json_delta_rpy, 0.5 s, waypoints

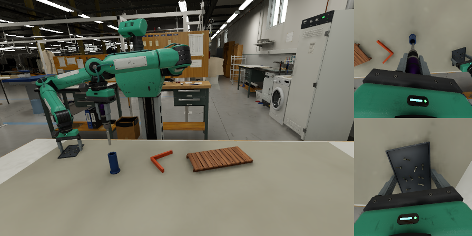R 470 -355 13, 0 0 -100, 26 -96 0, 96. L 649 -4 282, 0 0 -100, -26 -97 0, 29. Base. Camera 1320 382 515, -94 -10 -33, -9 100 -4

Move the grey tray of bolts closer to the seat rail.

{"right": {"position": {"x": -0.8, "y": 8.5, "z": 49.6}, "rotation": {"roll": -0.3, "pitch": 0.1, "yaw": 0.0}, "grip": 0.78}, "left": {"position": {"x": -0.2, "y": 0.0, "z": 0.8}, "grip": 0.00}, "base": {"forward": 0.0, "left": -0.1, "turn_left": 0.0}}
